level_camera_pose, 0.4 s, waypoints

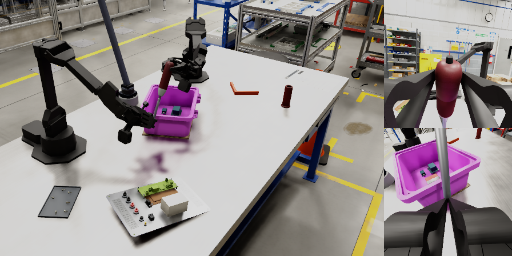R -137 725 1252, 44 58 68, 81 7 -58, 2. L -75 535 1324, -62 -18 -76, -77 -1 64, 35. Camera 852, 2 52 86, 100 -3 0
R466681563544558568581507442002 L481634581438482424423499564035

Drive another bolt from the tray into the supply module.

R466681563545558568581507442018 L481634581438483424423500563025
